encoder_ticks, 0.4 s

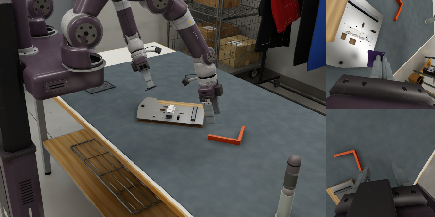R joints 13 28 72 47 -24 25 66, 483 -330 187, 13 -21 -97, -85 -53 0, 64. L joints 1 53 36 73 70 38 83, 476 62 165, 4 -58 -81, -55 -69 47, 5. Torso joints 869. Base. Camera -418 -1230 845, 53 71 -45, 81 -59 2
2202,2368,2863,2582,1778,2334,2798,64,2054,2656,2457,2873,2843,2482,2988,5,869,0,0,2048

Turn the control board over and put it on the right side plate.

2202,2367,2863,2582,1778,2334,2798,64,2031,2646,2497,2821,2795,2447,2735,5,869,0,0,2048
